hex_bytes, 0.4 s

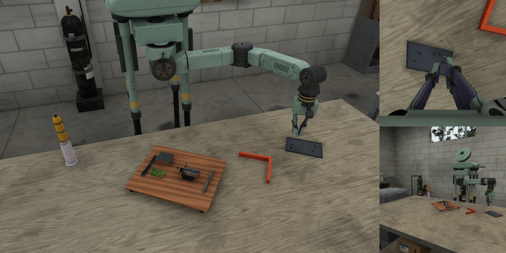R 430 685 917, -1 100 0, -99 -1 10, 12. Base. Camera 779, -1 58 81, 100 1 0

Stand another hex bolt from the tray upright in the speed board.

6C0489903803802572E67800800800
